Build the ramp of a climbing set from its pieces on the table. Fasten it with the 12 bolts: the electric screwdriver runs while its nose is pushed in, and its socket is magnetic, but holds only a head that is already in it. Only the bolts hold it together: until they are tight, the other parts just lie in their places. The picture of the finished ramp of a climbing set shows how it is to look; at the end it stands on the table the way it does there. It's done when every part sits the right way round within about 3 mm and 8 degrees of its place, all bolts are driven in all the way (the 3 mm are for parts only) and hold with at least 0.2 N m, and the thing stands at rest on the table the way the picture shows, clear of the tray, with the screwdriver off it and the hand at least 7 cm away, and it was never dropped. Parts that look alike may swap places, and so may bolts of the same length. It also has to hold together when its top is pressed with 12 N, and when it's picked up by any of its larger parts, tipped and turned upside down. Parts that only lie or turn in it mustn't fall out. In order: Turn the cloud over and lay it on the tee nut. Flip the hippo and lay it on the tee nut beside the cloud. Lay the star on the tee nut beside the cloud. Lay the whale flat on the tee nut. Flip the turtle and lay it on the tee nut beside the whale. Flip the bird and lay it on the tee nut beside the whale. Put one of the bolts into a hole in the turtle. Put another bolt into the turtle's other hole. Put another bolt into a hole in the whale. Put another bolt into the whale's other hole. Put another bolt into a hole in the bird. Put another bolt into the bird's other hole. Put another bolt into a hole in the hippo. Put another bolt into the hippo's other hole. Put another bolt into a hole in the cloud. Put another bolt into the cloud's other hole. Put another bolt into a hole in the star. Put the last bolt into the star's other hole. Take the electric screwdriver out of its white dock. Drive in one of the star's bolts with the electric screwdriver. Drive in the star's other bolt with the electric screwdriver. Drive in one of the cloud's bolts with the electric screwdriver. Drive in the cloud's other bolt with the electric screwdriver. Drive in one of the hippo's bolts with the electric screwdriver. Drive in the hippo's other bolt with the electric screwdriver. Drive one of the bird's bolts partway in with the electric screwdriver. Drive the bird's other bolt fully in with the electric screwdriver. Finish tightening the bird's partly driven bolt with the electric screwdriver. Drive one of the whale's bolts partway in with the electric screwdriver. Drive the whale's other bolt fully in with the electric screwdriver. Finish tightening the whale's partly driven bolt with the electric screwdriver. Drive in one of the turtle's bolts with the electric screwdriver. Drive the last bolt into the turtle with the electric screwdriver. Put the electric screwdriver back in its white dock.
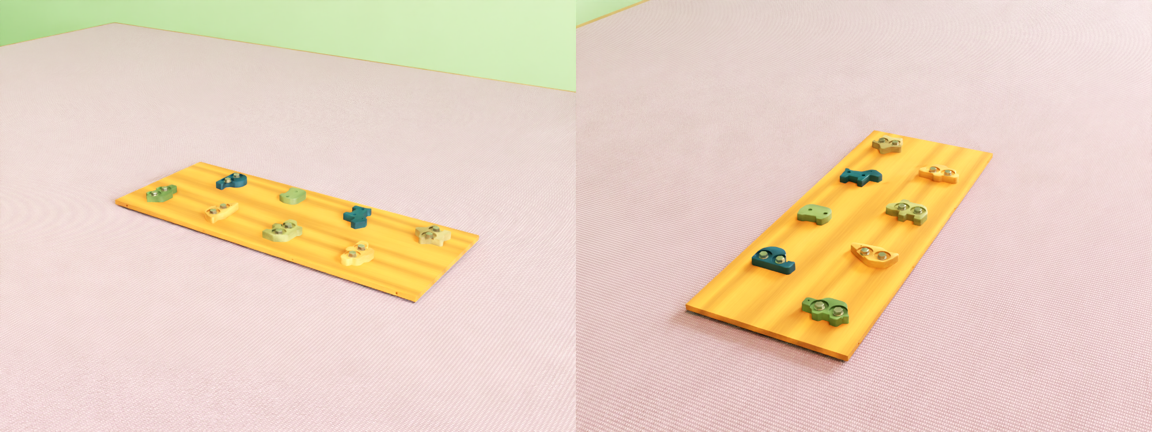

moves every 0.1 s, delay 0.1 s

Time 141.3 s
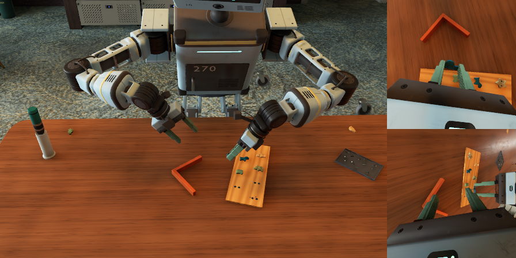C538 R489692480561580501579439506066e392653520 L529703463446584499541528587032e626657503

R454507516499498507500 L504503489488522489500
R453508516499498507500e479488536 L503502488489523489500
R452508516499498507500 L504503488490523489500
R452507516499498507500 L504503488491523489500
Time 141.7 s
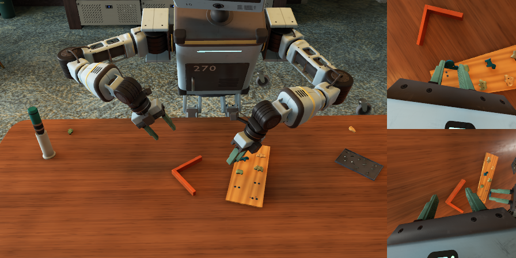C538 R468695487552586501585449510066e383649535 L530704458460592499572532561032e619653499

R451508518499498508500 L503504489492524488500
R452506518499498508500 L503502489492525488500
R452506517499498507500 L503502489493525489500
R453507516499498507500 L504503489495525489500
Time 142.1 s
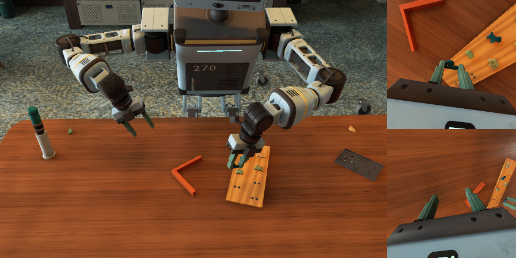C538 R447698495542591500590458513066e376644553 L532706453476597499594523527032e611650495

R453509516500499508500 L505502488496525489500
R453509517500499508500e497492534 L504503488497524489500
R453508516499498507500 L504504489498523490500e479493494
R454507516499498507500e500492531 L503508491499520492500
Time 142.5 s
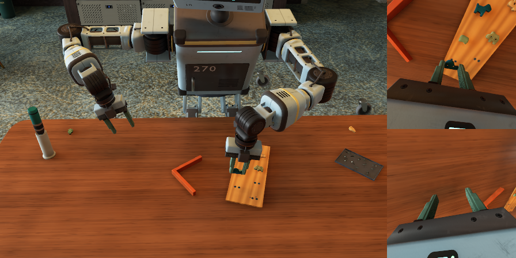C538 R427702503532595501594469515066e374639568 L534708448492600500599508490032e602647492

R453506516499498507500 L502512493499514494500
R453507517500498507500 L501519497500508496500
R452506517500498508500 L500513498
R452506517500498508500e504493524 L500510500
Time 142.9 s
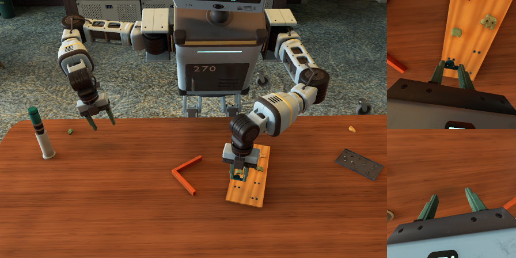C538 R406705510522598500596479519066e375635582 L534713446500600500596500471032e596647491

R452506517500498507500 L500505500
R452506517499498507500 L500501500
R451507517499498508500
R451508516500498508500e503496513
